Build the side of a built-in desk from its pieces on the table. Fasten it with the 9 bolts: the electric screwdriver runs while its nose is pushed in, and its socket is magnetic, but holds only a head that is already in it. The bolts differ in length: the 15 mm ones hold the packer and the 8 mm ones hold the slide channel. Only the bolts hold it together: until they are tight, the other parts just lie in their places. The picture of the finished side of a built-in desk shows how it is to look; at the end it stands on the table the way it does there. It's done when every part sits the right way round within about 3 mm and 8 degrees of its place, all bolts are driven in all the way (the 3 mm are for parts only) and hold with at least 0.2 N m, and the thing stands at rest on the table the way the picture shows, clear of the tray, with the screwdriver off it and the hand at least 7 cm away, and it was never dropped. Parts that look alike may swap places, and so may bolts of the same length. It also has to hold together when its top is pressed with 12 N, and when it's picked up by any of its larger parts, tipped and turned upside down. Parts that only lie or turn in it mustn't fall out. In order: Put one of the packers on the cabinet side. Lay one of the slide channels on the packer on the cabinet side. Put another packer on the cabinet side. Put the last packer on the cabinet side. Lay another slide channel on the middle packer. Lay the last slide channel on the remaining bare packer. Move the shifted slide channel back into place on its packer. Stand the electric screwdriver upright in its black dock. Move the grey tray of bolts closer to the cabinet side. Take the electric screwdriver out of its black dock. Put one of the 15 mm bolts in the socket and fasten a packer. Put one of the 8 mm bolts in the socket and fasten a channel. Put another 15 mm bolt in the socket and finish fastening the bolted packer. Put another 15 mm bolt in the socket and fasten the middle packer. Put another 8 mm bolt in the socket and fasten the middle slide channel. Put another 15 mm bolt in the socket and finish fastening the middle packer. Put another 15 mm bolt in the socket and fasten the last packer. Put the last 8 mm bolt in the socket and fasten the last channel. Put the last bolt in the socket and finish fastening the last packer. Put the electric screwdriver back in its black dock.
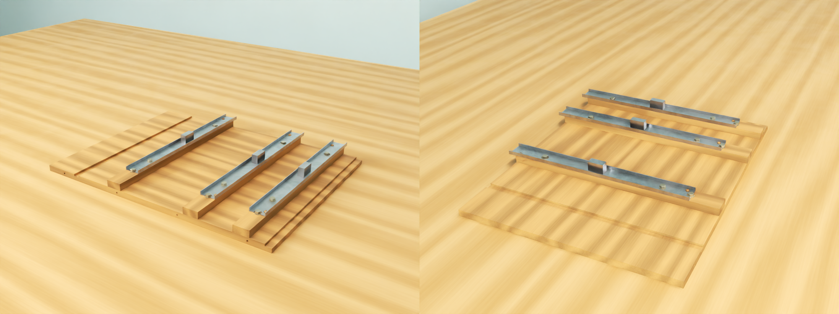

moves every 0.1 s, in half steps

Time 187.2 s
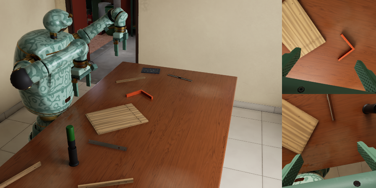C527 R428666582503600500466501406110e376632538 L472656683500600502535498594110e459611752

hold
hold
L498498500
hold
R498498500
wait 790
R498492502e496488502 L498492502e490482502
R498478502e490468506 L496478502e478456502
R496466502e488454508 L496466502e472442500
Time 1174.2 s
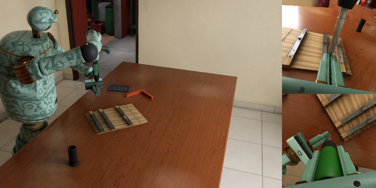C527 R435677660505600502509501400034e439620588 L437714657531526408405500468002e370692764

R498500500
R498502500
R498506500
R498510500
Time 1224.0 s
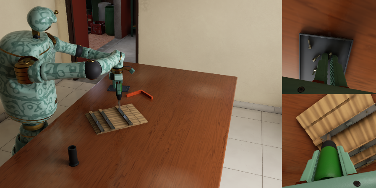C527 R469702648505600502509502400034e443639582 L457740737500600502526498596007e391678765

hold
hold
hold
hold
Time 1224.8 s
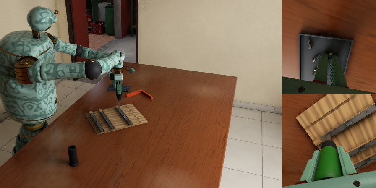C527 R469702648505600502509502400034e443639582 L457740737500600502526498596007e391678765

hold
hold
hold
hold
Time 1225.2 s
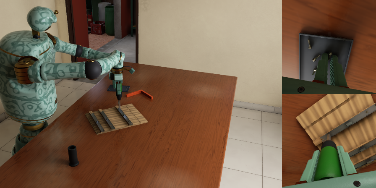C527 R469702648505600502509502400034e443639582 L457740737500600502526498596007e391678765

hold
hold
hold
L498500500500500500493
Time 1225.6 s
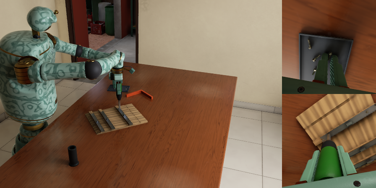C527 R469702648505600502509502400034e443639582 L457740737500600502526498596007e391678765

R498502498
R498498500500500500500
R494498500498500496500 L500500500
R488502504496500492500 L500498500
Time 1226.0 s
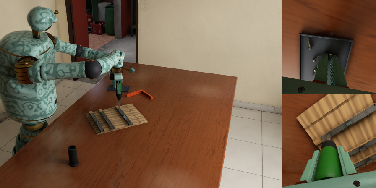C527 R468701648506600502509501400034e443638582 L457740737500600502526498596007e391678765

R484502504496500486500 L500484498
R480502506494500484500 L498464496498498500500
R476504508492500482500 L494448482490488498500
R474506508492500480500 L491444464482474498500
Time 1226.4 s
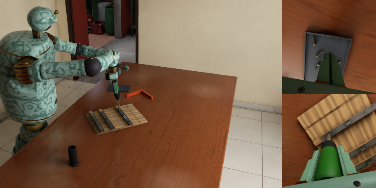C527 R465702649516599498509497400034e443635583 L457735736500600501525499597002e390675766

R472506508492500478500 L485460446472460500500
R474508508492500478500 L483478434464452501500
R476508508492500482500 L483490430462450503500
R478508508492500484500 L483492428460450507500
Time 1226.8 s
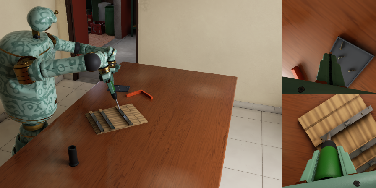C527 R459703651535593492508489401034e442631588 L453728722504597477490523597002e386673769

R482506504494500488500 L483490428458452511500
R486502502496500492500 L481490428458452513500
R490482502 L481490428458454517500
R490458502 L481488428458456519500
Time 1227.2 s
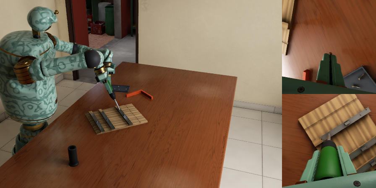C527 R456703652542590489507485401034e441629592 L449726705507587451455547576002e382676770

R480438506502502510500 L481486428458456523500
R468430512506500516500 L481486428458458525500
R456426515508500524500 L481488428456462527500
R446426519510500528500 L481488428456464531500e478532488
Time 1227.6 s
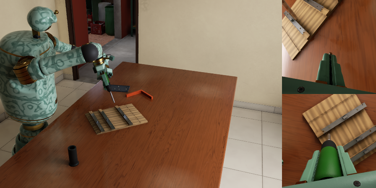C527 R450689654531595492508489401034e439620590 L445722689510570429427554542002e377680770

R444428521512500528500 L479486430456468533500
R448432519510500528500 L479486432456470533500
R456442515508500524500 L481486432455474537500
R464452513506500520500e496490498 L481484436455476539500
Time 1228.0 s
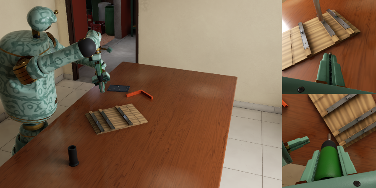C527 R439675658512599499509498400034e437613589 L441718674513546412408540508002e374687766

R472464510506500514500 L481484438457480537500
R480474508504500510500 L483486442459484535500
R488484504 L485488450466488532500
L487490462472492526500
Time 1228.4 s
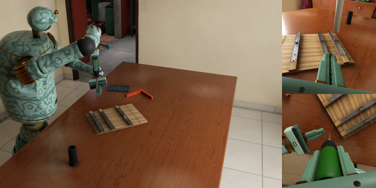C527 R435670660504600502509501400034e437612588 L438714661515523404402513488002e371695761

L490492472480496520500
L494496482486498514500
L496498490
hold
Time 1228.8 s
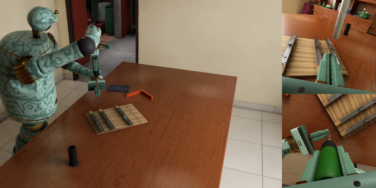C527 R435670660504600502509501400034e437612588 L437713657515514402401500485002e370698758

hold
hold
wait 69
R500504500
R500510500
